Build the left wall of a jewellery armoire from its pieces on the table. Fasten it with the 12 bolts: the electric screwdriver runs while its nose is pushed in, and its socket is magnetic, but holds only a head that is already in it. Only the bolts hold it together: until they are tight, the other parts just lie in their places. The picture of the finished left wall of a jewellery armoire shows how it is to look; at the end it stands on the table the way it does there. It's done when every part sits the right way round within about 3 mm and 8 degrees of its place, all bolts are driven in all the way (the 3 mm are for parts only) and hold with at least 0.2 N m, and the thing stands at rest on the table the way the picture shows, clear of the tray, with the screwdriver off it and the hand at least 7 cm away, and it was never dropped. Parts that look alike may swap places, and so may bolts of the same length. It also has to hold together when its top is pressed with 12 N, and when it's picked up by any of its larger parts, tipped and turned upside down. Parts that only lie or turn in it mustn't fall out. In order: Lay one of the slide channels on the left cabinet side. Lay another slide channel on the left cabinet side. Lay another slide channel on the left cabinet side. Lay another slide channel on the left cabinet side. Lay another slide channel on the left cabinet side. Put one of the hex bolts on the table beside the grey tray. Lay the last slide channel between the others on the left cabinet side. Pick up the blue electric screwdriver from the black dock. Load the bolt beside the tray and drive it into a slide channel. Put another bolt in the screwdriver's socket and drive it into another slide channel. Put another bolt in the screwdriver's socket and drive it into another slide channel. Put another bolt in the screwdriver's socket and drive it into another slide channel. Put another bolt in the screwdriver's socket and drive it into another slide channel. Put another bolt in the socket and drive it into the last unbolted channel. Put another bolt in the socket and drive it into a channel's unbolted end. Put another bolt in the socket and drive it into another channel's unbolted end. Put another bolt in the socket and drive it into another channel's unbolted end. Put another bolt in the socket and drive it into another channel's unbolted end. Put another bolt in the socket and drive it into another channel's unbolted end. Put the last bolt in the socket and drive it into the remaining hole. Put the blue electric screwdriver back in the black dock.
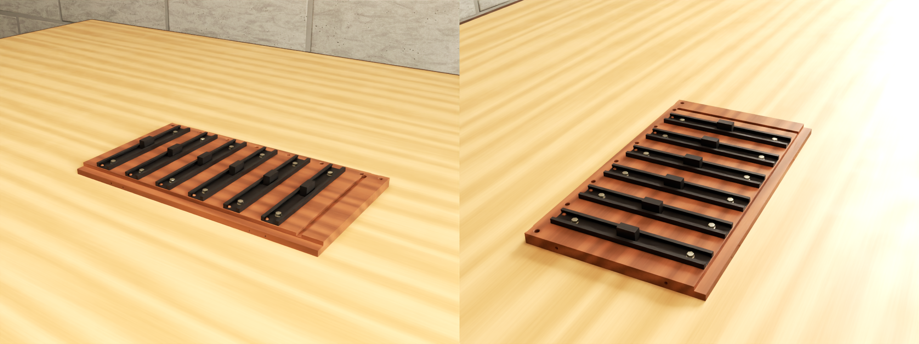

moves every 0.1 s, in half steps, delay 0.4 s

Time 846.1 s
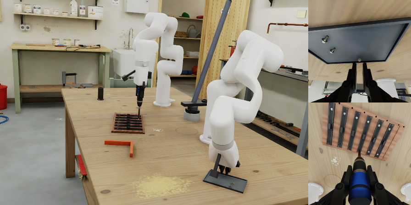C516 R489600639499600500464500593031e522502734 L580634502527587542416500554013e605517551

hold
hold
hold
hold
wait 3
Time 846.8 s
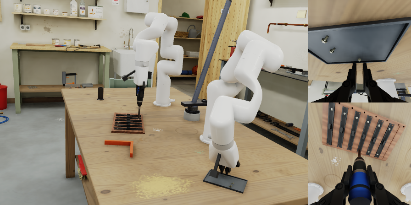C516 R489600639499600500464500593031e522502734 L580634502527587542416500554013e605517551

hold
hold
hold
hold
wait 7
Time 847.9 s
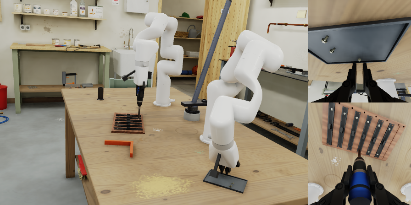C516 R489600639499600500464500593031e522502734 L580634502527587542416500554013e605517551

hold
hold
hold
hold
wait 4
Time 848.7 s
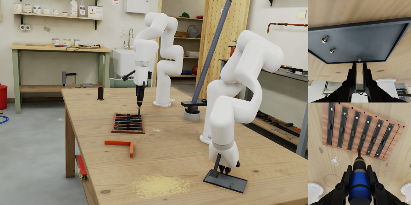C516 R489600639499600500464500593031e522502734 L580634502527587542416500554013e605517551

hold
hold
hold
hold
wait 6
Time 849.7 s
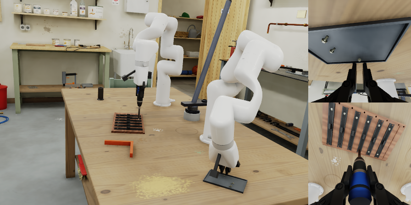C516 R489600639499600500464500593031e522502734 L580634502527587542416500554013e605517551

hold
R499502502 L501504503500498500500
R499508502 L503512503500494500500
R499510502 L503516503
R499506502 L502512501
L500506500
R502500501 L502504501
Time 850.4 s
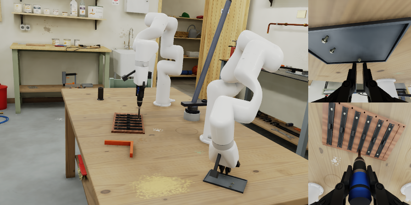C516 R489600639499600500464500593031e522502734 L580634502527587542416500554013e605517551

L499504502
R502500501
R500500500
R500502500
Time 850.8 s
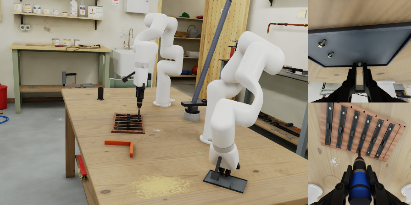C516 R488602640499600500464500593031e521502734 L580637502526587543415500552013e606518550

hold
hold
hold
R500498500503500499500
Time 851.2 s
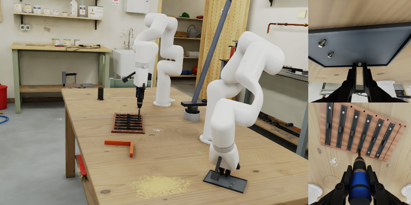C516 R489602640499600500464500593031e521502734 L580637502526587542415500552013e606518550

hold
hold
hold
hold
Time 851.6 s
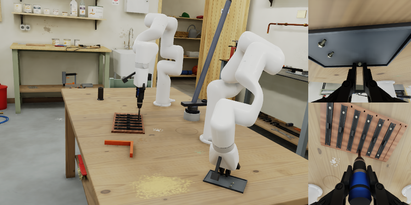C516 R489603640499600500464500593031e521502734 L580637502526587542415500552013e606518550

hold
hold
hold
hold
hold
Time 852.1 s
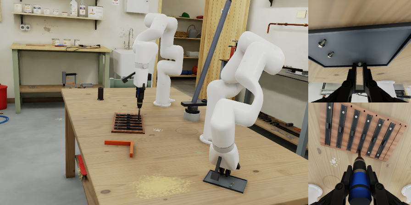C516 R489603640499600500464499593031e521502733 L580637502526587542415500552013e606518550

hold
hold
hold
hold
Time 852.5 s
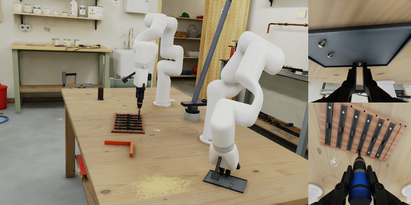C516 R489603640499600500464499593031e521502733 L580637502526587542415500552013e606518550

hold
hold
hold
hold
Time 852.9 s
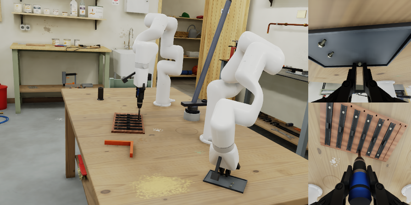C516 R489603640499600500464499593031e521502733 L580637502526587542415500552013e606518550

hold
hold
hold
hold
hold
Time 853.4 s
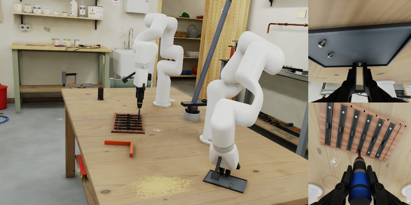C516 R489603640499600500464499593031e521502733 L580637502526587542415500552013e606518550

hold
hold
hold
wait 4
R500500500 L501504503
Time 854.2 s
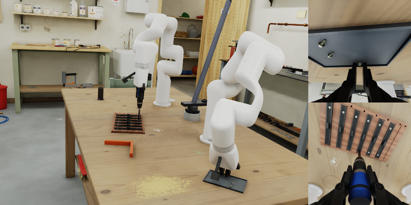C516 R489603640499600500464499593031e521502733 L580637502526587542415500552013e606518550

R500504500
R501508503 L502504505
R500508504 L502502505
R502510505
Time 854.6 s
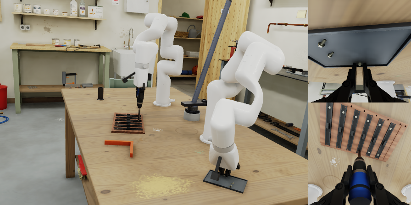C516 R489603640499600500464499593031e521502733 L580637502526587542415500552013e606518550

R502514505 L502502505
R502516505
R502516507
R502516507
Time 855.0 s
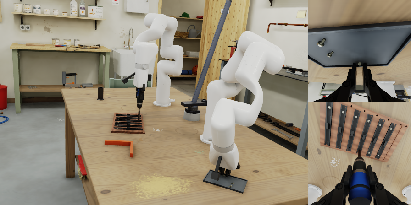C516 R489603640499600500464500593031e521502733 L580637503526587542415500552013e606518550

hold
hold
hold
R502514507
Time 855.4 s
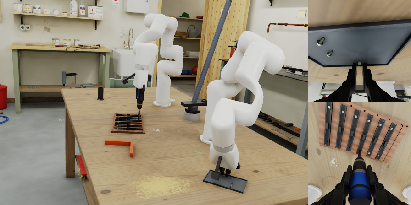C516 R489604640499600500464500593031e521502733 L580637503526587542415500552013e606518551

R502516507
hold
hold
hold
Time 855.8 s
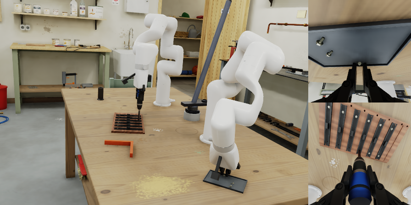C516 R489605640499600500464500593031e521502733 L580637503526587542415500552013e606518551

hold
hold
R502516505
hold
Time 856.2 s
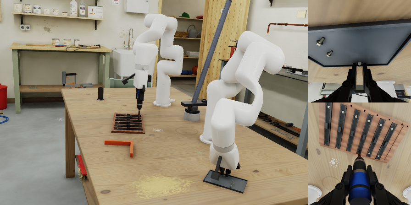C516 R489605640499600499464500593031e521502733 L580637503526587542415500552013e606518551

hold
hold
hold
R502516505
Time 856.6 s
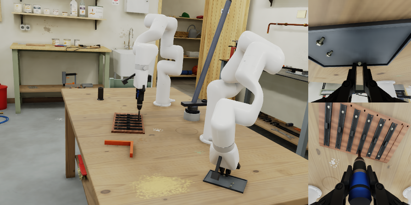C516 R489605640499600500464500593031e521502733 L580637503526587542415500552013e606518551

hold
hold
R502516507
hold
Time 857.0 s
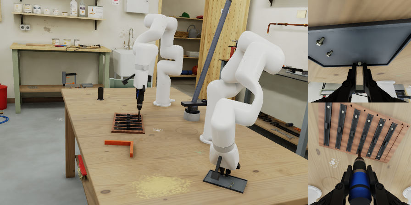C516 R489605640499600500464500593031e521502733 L580637503526587542415500552013e606518551

hold
hold
hold
hold
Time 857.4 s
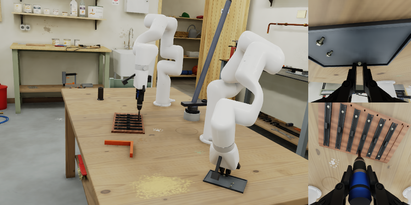C516 R489605640499600500464500593031e521502733 L580637503526587542415500552013e606518551

R504516506
hold
hold
hold
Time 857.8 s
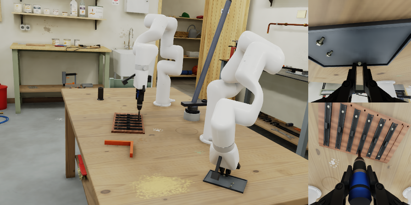C516 R489605640499600500464500593031e521502733 L580637503526587542415500552013e606518551

hold
hold
hold
hold
hold
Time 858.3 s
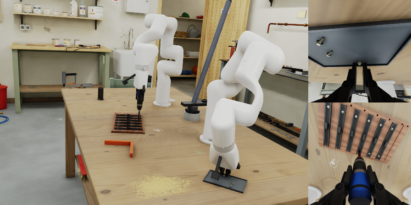C516 R489605640499600500464500593031e521502733 L580637503526587542415500552013e606518551

hold
hold
hold
hold
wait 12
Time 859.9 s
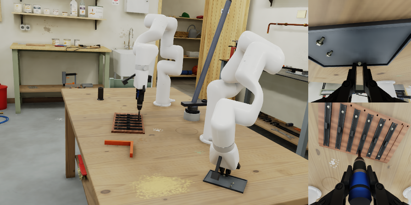C516 R489605640499600500464500593031e521502733 L580637503526587542415500552013e606518551

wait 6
R502514505
R501508503503494499500 L500502500
R500500500503490499500 L498502499
R501494498503492499500 L499502497
R501494498 L497502497
R501488498
R500480500
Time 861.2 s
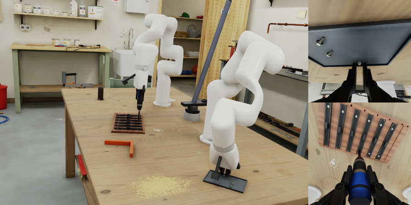C516 R489605639499600500463499593031e521502733 L580637503526587542415500552013e606518551

R500480500
hold
R499502502500500500500
R500498500
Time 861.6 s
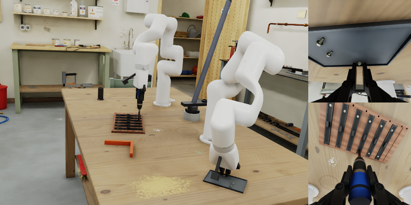C516 R489604639499600501459498591031e521502732 L580637503526586543415500552013e606518550

hold
hold
hold
hold
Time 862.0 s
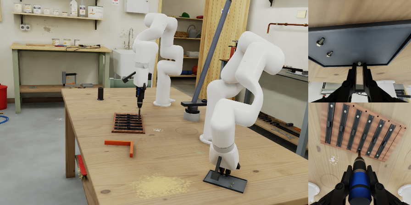C516 R489602639499600501459499591031e521502733 L580637503526586543415500552013e606518550

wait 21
L498500495
hold
hold
hold
hold
